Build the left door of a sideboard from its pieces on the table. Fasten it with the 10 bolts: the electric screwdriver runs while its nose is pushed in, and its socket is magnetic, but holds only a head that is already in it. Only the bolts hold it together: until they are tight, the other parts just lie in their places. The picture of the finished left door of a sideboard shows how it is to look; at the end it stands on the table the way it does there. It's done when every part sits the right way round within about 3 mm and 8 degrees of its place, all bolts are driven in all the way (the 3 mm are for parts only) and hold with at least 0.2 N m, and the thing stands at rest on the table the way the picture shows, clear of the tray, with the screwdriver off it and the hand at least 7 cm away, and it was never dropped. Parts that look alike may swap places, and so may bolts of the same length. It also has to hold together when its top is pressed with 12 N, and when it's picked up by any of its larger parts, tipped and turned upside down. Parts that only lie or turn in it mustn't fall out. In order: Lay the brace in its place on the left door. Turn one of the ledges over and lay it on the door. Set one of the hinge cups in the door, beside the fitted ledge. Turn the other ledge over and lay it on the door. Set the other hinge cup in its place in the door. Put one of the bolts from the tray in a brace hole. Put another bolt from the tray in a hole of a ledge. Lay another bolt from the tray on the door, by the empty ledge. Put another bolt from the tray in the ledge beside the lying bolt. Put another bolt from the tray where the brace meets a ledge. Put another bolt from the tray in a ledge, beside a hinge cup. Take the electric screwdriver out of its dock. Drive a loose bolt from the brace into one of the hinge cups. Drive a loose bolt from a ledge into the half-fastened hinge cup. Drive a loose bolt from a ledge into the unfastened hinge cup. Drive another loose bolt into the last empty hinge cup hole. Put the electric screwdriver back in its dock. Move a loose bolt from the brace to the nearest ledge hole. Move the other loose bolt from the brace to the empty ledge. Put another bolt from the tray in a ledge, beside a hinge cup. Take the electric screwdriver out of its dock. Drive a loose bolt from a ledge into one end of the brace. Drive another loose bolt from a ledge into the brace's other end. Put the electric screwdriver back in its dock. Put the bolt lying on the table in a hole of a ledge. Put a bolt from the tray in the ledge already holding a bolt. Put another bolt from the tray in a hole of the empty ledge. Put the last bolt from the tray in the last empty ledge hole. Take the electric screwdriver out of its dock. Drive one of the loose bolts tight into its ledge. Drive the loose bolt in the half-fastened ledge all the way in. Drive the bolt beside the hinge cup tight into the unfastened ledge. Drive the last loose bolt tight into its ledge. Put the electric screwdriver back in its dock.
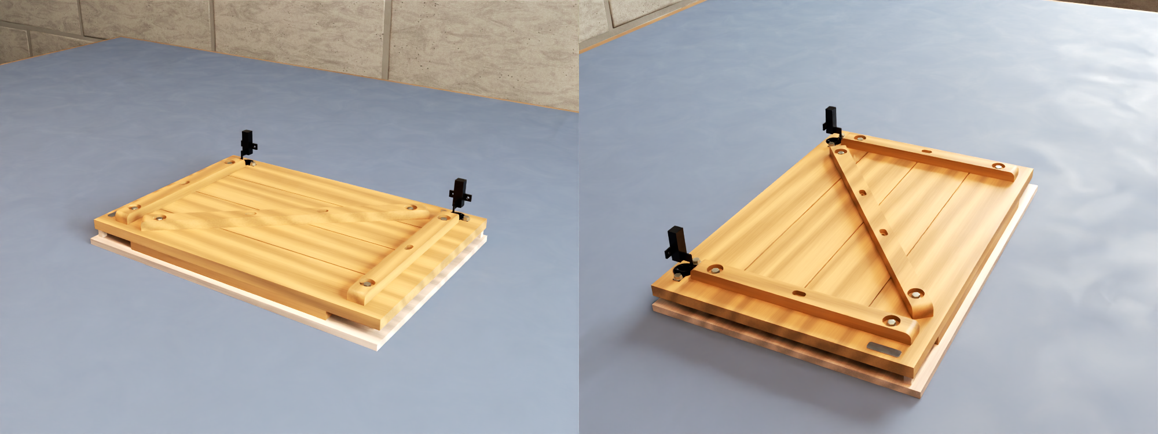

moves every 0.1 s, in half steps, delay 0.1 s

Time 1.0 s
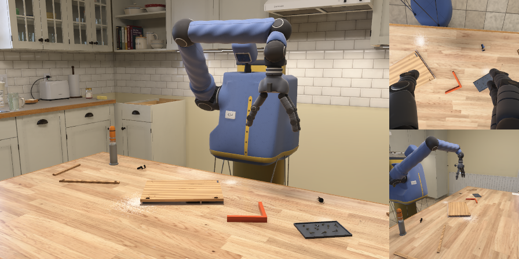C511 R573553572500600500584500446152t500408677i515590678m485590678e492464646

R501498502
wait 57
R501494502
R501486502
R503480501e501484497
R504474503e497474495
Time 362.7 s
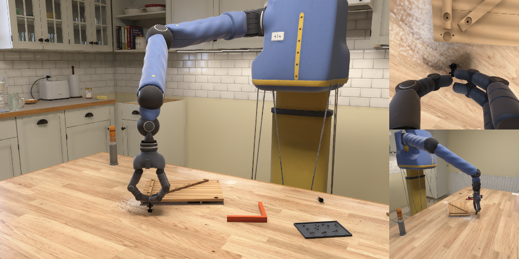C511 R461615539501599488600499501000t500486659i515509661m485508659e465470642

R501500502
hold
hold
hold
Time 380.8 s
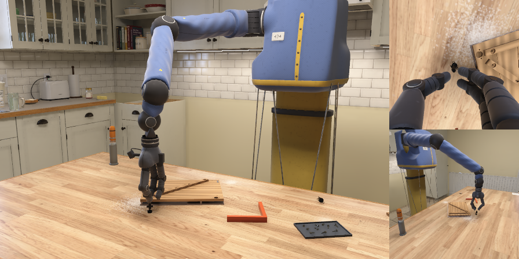C511 R463611540501600500536499593014t500481676i515517678m485517678e472463632

R500520500e513540496
R502512499
hold
hold
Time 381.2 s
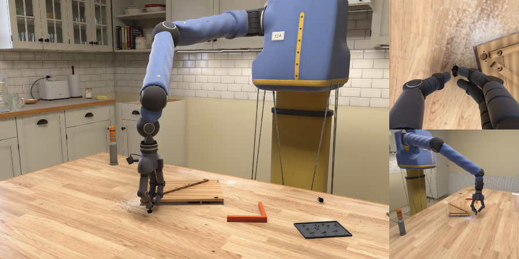C511 R462616540501600500536500593014t500481676i515517678m485517678e473469632

hold
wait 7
R505496502
R507496501
hold
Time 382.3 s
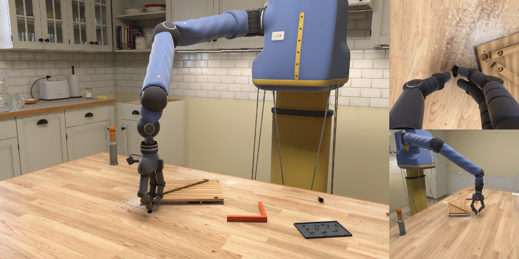C511 R462616540500600500536500593014t500481676i515517678m485517678e473469632

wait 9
Ri500499500
Rt500504500i500495500m500496500
hold
Rt500504500i500495500m500495500
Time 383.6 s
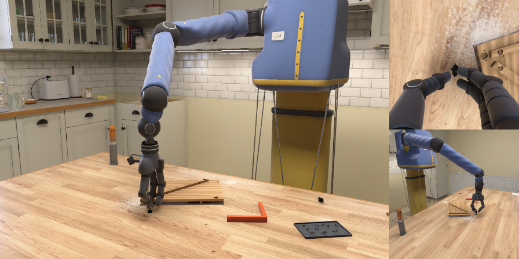C511 R463616540500600500536500593013t500482676i515516678m485517678e473469632

Rt500504500i500495500m500495500
Rt500504500i500495500m500495500
Rt500504500i500495500m500495500
Rt500501500i500499500m500499500
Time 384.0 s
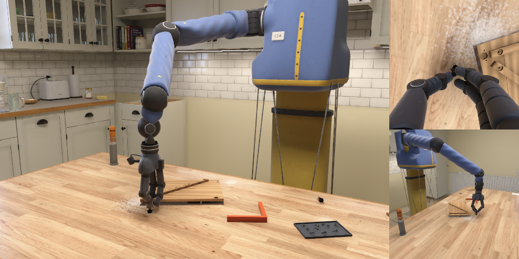C511 R463616540500600500536500593001t500487677i515511678m485510678e473469632

Rt500503498i500497498m500499499
Rt500507497i500494497m500497498
Rt500509496i500492496m500495497
Rt500507497
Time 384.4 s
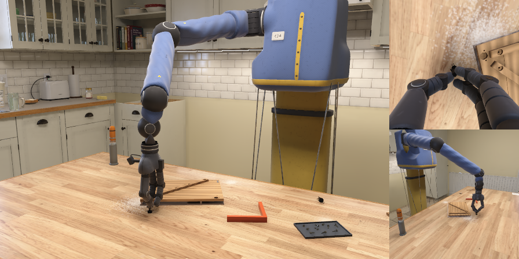C511 R463616540500600500536500593000t500489676i515510678m485508677e473469632

Rt500507497i500491496m500496499
hold
Rm500498500
hold
Ri500490496
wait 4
R504494503
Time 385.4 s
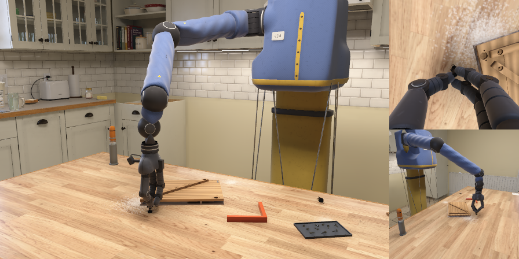C511 R463616540500600500536500593000t500490675i515510678m485504676e473469632

R505480502
R504466505
R499462516501504502500
R494464529503512501500
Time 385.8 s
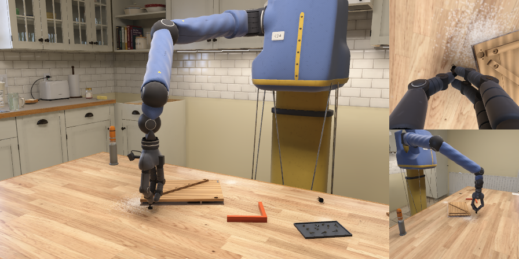C511 R463611541500600500536500593000t500490675i515510678m485504676e472466633

R491464540506522499500
R489466550508530498500
R489470550509532500500
R490478543507528501500
